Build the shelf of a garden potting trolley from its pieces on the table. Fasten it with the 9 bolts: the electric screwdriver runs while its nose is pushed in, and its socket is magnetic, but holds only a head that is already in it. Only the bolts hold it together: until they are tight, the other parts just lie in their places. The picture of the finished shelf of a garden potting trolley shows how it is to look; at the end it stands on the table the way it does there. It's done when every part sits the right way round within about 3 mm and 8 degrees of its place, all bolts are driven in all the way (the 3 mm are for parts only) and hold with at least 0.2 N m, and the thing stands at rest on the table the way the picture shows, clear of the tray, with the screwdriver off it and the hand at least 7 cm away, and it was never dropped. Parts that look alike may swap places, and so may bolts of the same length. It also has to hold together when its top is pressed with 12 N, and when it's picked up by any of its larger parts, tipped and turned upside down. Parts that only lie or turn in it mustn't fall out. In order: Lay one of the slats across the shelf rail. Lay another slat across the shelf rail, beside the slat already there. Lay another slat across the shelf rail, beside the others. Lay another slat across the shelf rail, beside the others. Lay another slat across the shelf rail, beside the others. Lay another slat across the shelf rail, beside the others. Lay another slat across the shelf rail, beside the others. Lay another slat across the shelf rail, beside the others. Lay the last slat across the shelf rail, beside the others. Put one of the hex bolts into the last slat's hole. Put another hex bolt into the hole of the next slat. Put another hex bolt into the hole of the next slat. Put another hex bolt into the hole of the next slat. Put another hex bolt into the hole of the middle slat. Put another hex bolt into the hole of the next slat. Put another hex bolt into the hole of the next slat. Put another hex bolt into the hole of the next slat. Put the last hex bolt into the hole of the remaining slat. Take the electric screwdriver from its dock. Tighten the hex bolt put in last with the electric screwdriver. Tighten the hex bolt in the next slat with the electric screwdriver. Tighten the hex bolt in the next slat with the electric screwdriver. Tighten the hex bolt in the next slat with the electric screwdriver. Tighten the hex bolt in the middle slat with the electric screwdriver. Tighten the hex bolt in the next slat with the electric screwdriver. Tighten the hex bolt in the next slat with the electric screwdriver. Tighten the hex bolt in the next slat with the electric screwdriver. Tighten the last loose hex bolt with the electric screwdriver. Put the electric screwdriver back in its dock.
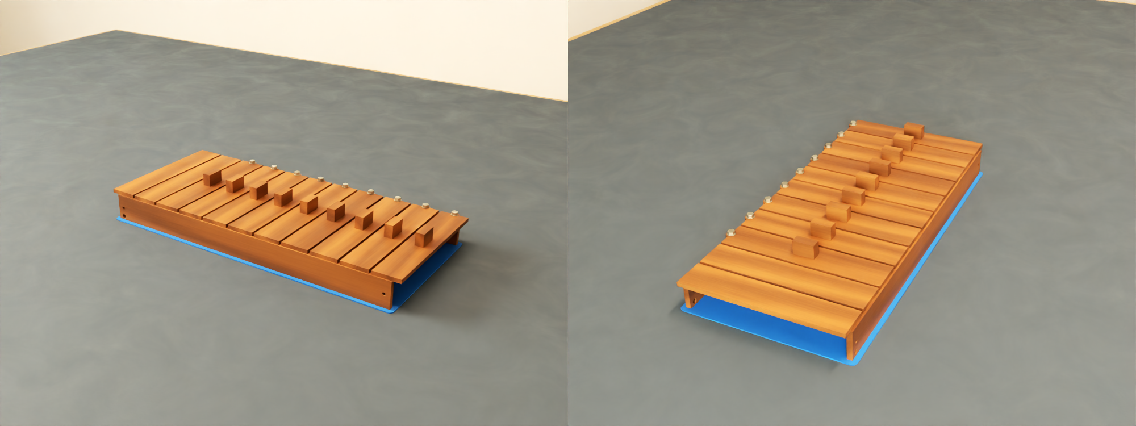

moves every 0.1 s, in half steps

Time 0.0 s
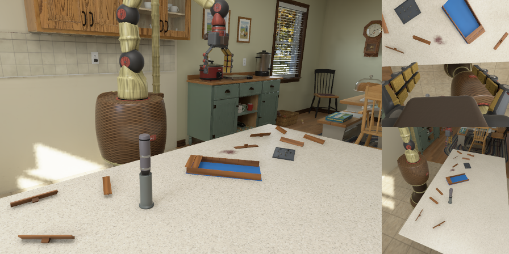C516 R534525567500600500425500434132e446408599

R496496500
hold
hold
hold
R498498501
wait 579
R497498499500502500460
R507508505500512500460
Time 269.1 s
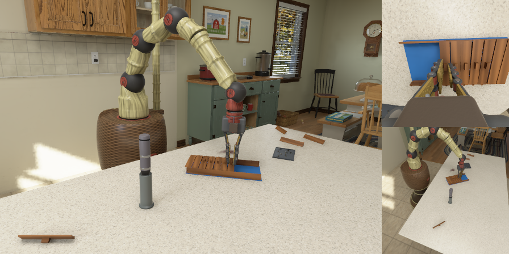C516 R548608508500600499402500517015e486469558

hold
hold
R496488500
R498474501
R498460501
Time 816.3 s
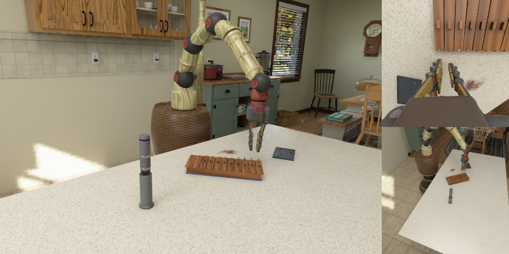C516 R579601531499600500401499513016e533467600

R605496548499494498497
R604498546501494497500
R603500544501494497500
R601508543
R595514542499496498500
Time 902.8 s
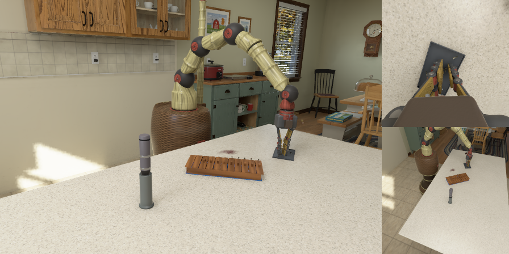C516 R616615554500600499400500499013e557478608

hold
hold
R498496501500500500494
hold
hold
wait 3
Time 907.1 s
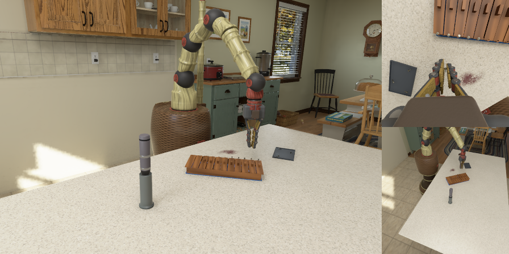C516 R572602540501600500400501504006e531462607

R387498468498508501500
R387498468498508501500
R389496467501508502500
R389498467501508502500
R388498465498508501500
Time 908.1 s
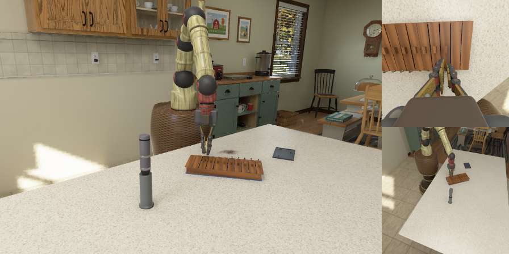C516 R522604524502600499401502517006e506462598

R471514493
R490510499
R496506502
R498502501
R498502501
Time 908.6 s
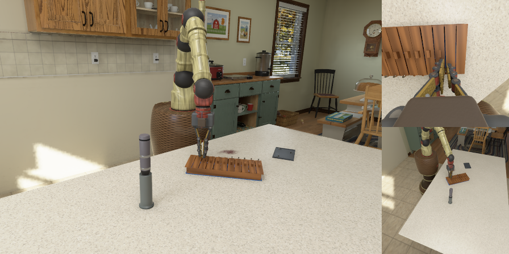C516 R518607523501600499402501518006e505463596

hold
R499500503
R499498503
hold
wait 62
R499500503
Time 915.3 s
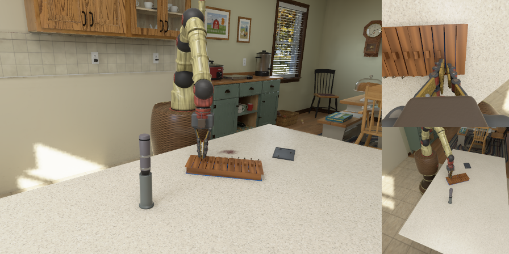C516 R518608523501600499402501518006e505464596

R501502502
R501502502499502498500
hold
R499496503500500500500
hold
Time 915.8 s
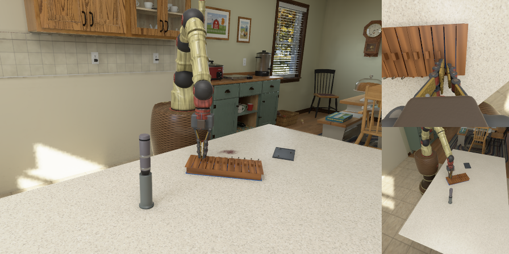C516 R518609523501600499402502518006e505464595

hold
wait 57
R499498503500500500504
hold
hold
hold
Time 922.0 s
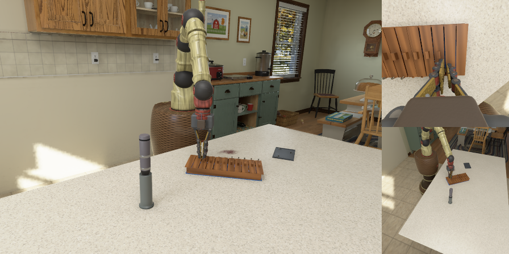C516 R518609523501600499402501518007e505464595

hold
hold
hold
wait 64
R499496503500504500500
R500494504500518500500
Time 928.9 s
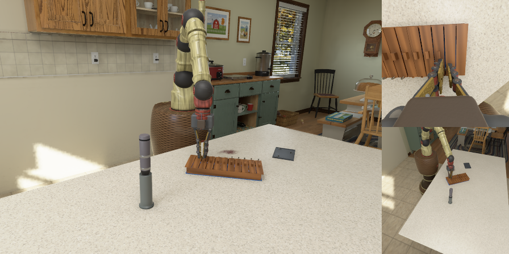C516 R518609523501600499402501519010e505464595

R498494505500532500500
R498496505500538500500
R497498506500540500500
R498496505500540500500
R498496505500534500500
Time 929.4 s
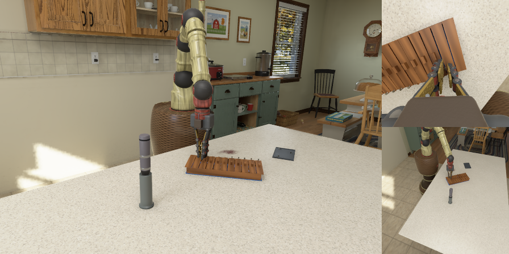C516 R517609523501600499413502549010e505464596

R499496503500520500500
R499498503
R499498503
R499500503
R499500503
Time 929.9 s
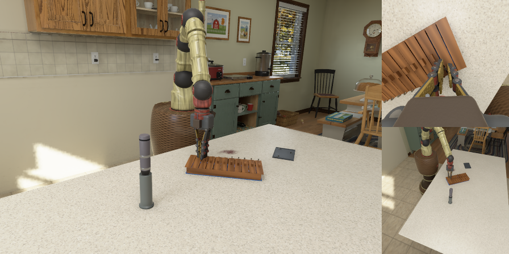C516 R517609524501600499417501556010e505464596

R501500502
hold
hold
hold
hold
hold
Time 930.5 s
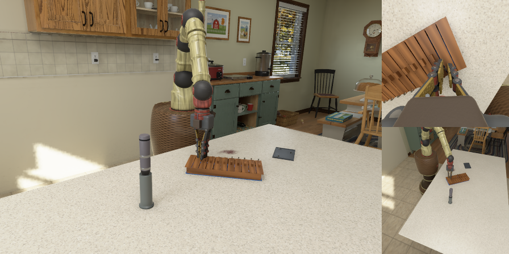C516 R517609524501600499417501556010e505464595

hold
hold
hold
hold
hold
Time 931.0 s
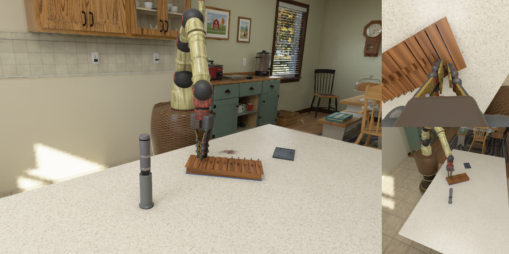C516 R517609524501600499417501556010e505464595

hold
hold
hold
hold
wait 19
R499500503499500498496
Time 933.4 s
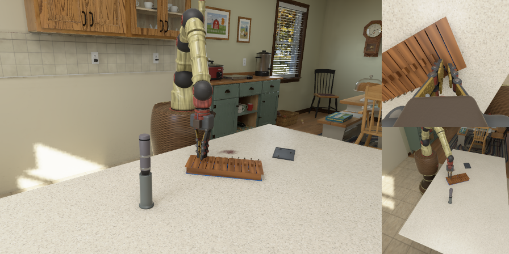C516 R517609524501600499417501556010e505464595

hold
hold
hold
hold
hold
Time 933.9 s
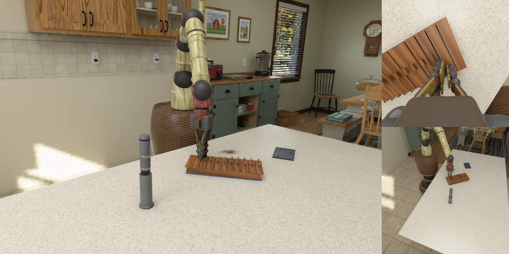C516 R517609523502600499417502556005e504464595

hold
R502498504500500500497
hold
hold
hold
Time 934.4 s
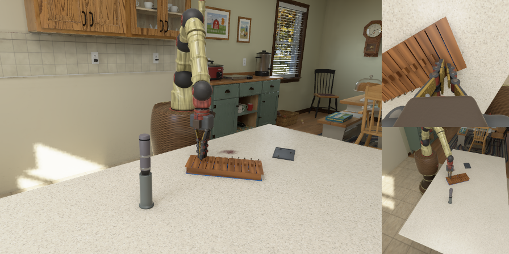C516 R517609524502600499417502556004e504464595

R499498503
hold
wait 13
R501492502
R501486502
R501478502
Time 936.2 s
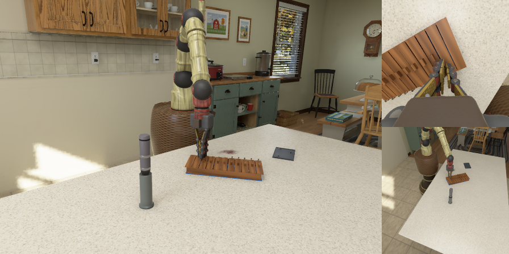C516 R517609523502600499417502556004e504464596

R500476504
R499478503
R505482502500498500500
R519482501501492502500
R537484501501482502500
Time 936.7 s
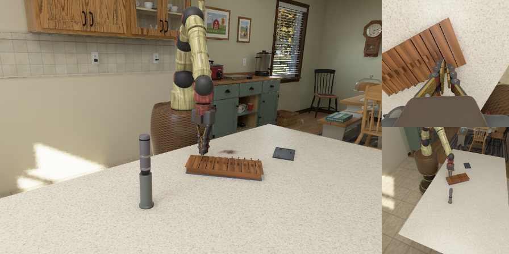C516 R519604524501600500415501553004e505462598

R555488500498474501500
R568492500498470501500
R572494499500468500500
R571496500500468500500
R562500501500470500500
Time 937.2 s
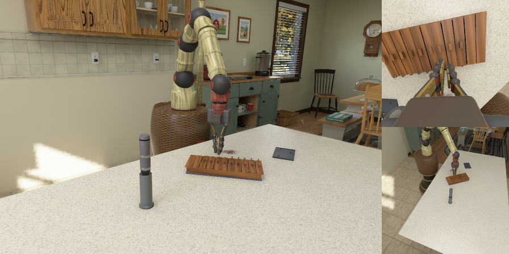C516 R536603523500600500404500529004e513463598

R549502503500476500500
R530502502500484500500
R514502501500490500500
R505502502
R505500502499498498500
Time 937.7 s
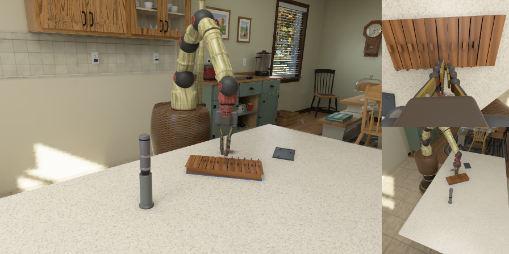C516 R542604523500600500402500518004e517465597

hold
R504498503
hold
R502500504
hold
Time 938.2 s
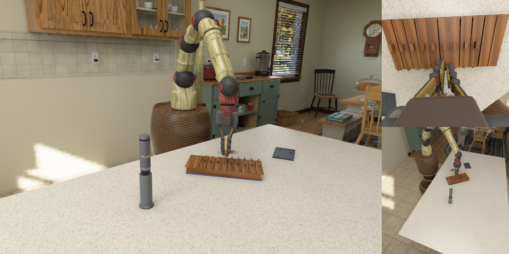C516 R543605523500600500402500518004e517465597

hold
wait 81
R498498505502500499500
R499500507503500496500
R498500505
R499500503
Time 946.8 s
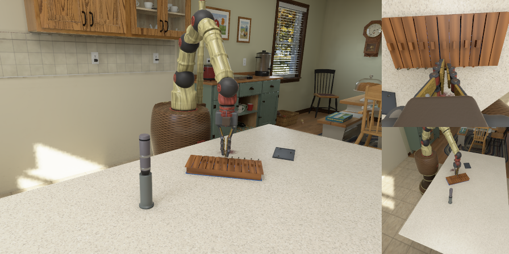C516 R543606524502600501402502518004e517465596

R499500503
R500502504
R499502503
R499502503
hold
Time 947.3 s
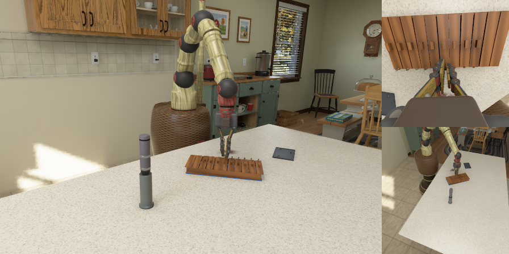C516 R543607524502600501402502518004e517466596

R501500502
R501500502
R501502502
R501500502
R501500502
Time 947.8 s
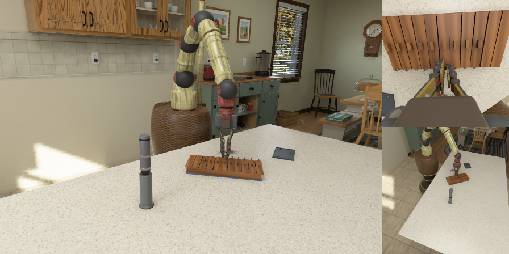C516 R543608524502600501402502518004e517466595

hold
R499500503
hold
R499500503
hold
R499500503
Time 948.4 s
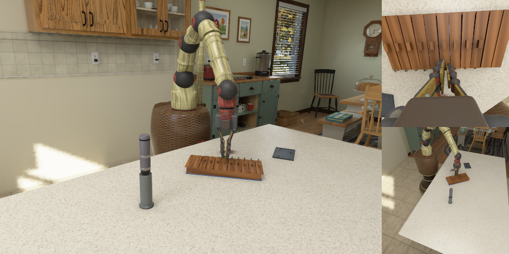C516 R543608524502600501402502518004e517467595

R499502503
R499496503
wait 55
R501496502500500500505
hold
hold
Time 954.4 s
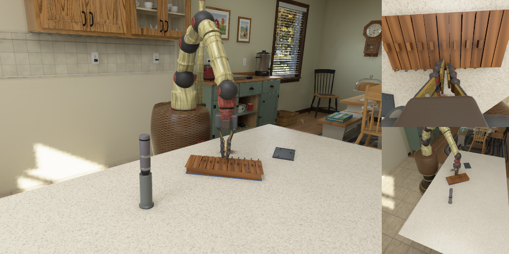C516 R543608524502600501402502518004e517467595

R499498503
hold
hold
hold
R499482503
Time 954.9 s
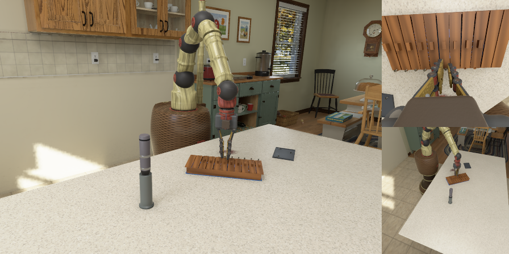C516 R543609524502600501402502518011e517467595

R499464503
R517454514500492500500
R544462535502478499540
R573476556502466499540
R587484564502460499540
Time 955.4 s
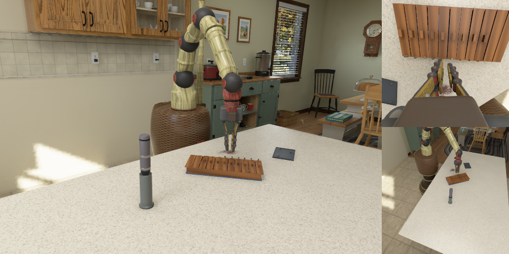C516 R549601528502600502400502508011e520462601

R590492570502458499540
R593494570503458496540
R593496570503458496540
R590496570503458496540
R587496569503458496533
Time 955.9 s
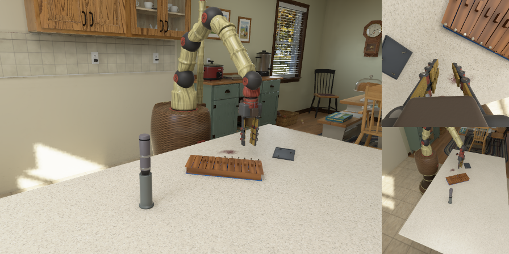C516 R574600546502600504405503468041e530460609

R587498569503458496500
R588498566502458495500
R588498566503458494500
R588496566503458494500
R588498566502458495500
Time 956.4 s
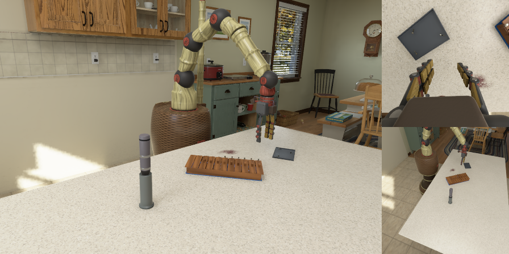C516 R597600564503600506424507436065e541461616

R588502566502458495500
R588506566502460495500
R582512560503462494500
R572520554502466495500
R555528543502472495500
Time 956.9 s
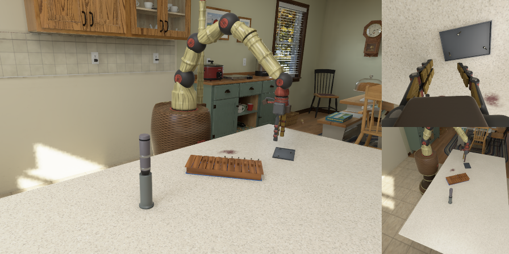C516 R619603579504600508450509414065e552466621

R539534531503480496500
R521530518503486496500
R508520507501492497500
R501510502501496497500
R498504501
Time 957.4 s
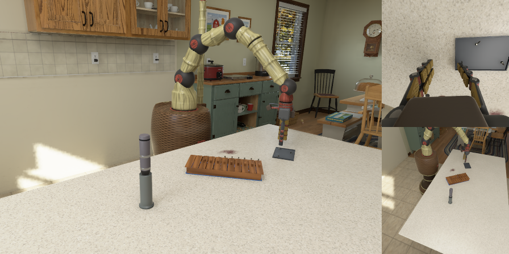C516 R625610584504599510461511409065e558470621

R498504501
R498502501499500498500
R498500501
hold
hold
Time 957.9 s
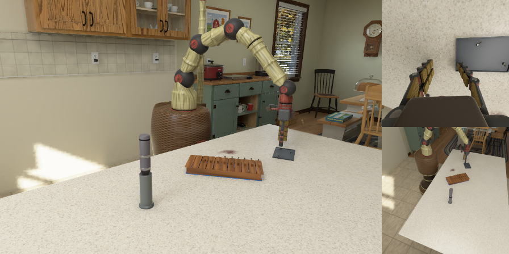C516 R625611584505599510461511408065e558471621

R497498499
hold
hold
R498496501
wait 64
R498498501
R498502501
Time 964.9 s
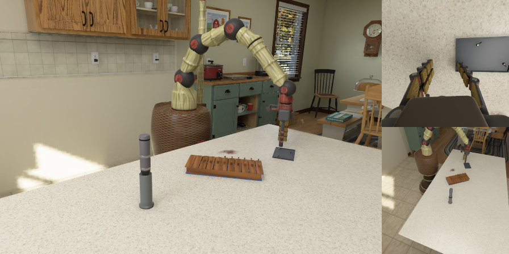C516 R625612584505599510461511408065e558471621

R498504501
R497506499
R497506499
R497506499
R496502497
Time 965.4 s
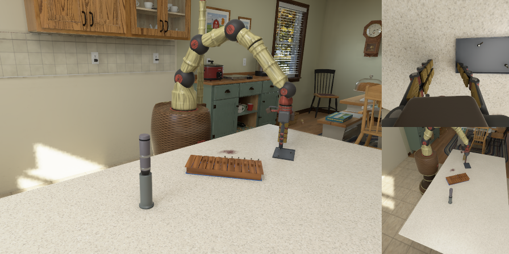C516 R625614584505599510461511408065e559473620

R494498494
R493496492
R494496489
R496492493
R496488497
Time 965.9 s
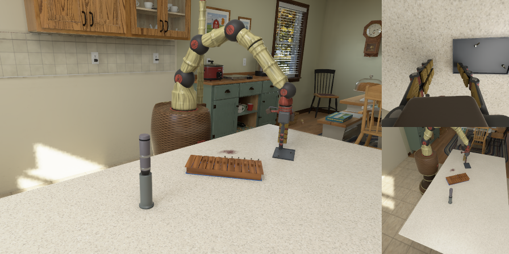C516 R625614582505599510461511408065e559473619

R496486502
R496486502
R498488501
hold
hold
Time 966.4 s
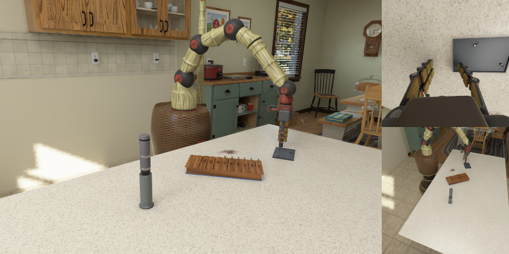C516 R625612582505599510461511408065e558472620

hold
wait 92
R495496496500502500460
R490496482496510502460
R485496467491518505460
R480498459489522506500
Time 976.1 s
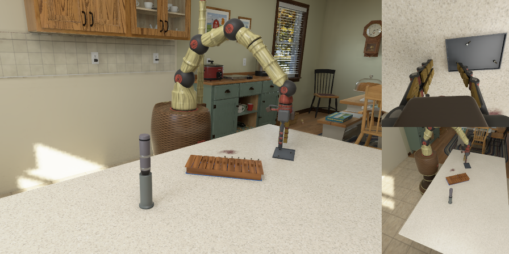C516 R623612578503600506453507412063e558472619

R481498460488522507500
R487498471489520506460
R493498483493514504464
R496498493
R495498496
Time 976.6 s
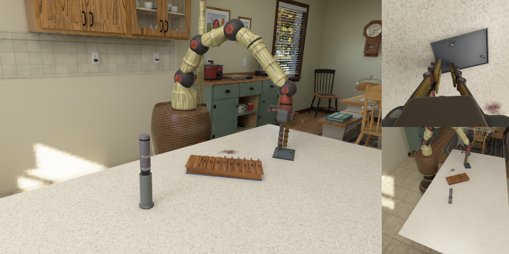C516 R621612572500600500443500418026e558472618

R495498496
R495498496
R496498497
hold
R497496499
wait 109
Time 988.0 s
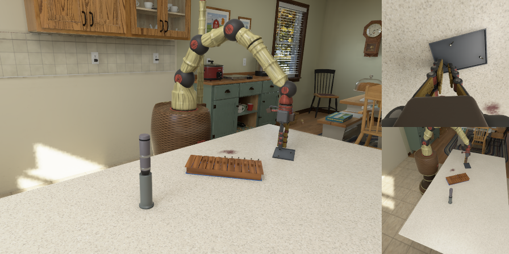C516 R620612571500600500443500418013e558472618

R496496502500516500500
R496496502500538500500
R498498501500556500500
R497498499500560500500
R497498499500562500500
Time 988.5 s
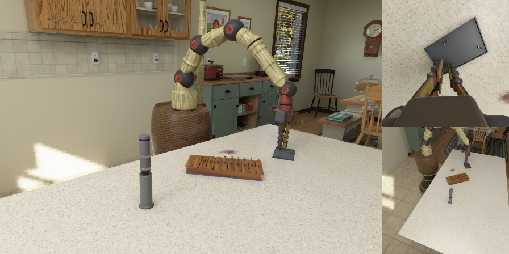C516 R620613571500600500419500441013e558473618

R498496501500562500500
R498496501500560500500
R498494501500560500500
R497496499500560500500
R497496499500562500500
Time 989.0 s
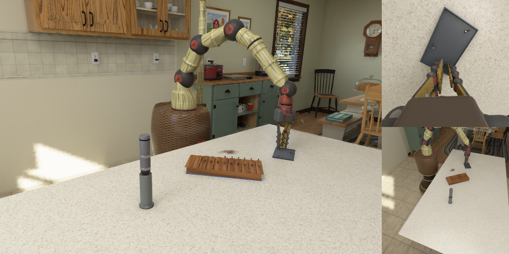C516 R620612572500600500400500491013e558472618

R498496501500562500500
R498496501497560499500
R498496501497560499500
R496496502500560500500
R498496501502562499500
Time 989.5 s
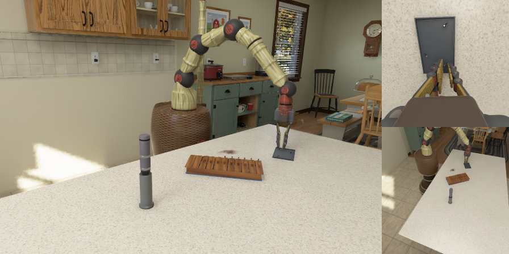C516 R620612572500600499410500543013e558472618

R497498499500562500500
R497498499500560500500
R498496501500560500500
R498496501500560500500
R498496501500560500500
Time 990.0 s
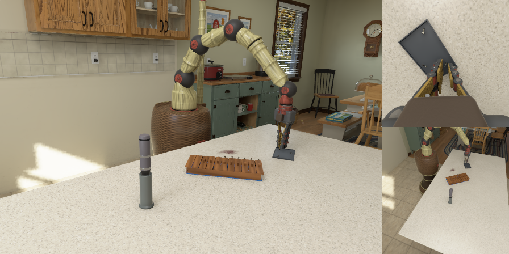C516 R621613572500600500445500584013e558472618

R498496501499562498500
R498496501499562498500
R498496501500546500500
R498496501500522500500
R497496499
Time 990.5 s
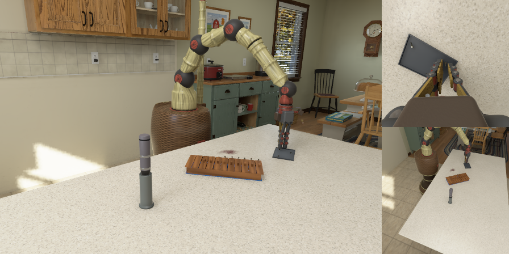C516 R621612572500600500485500599013e558472618

hold
hold
hold
R498498501
hold
hold
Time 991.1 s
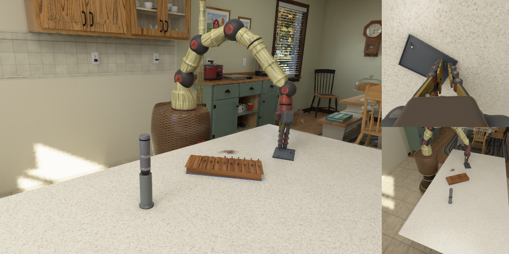C516 R621613572500600500484501599013e558472618

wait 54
R496500502500498500500
R496504502
R496506502500498500500
R497506499500496500500
R498504501
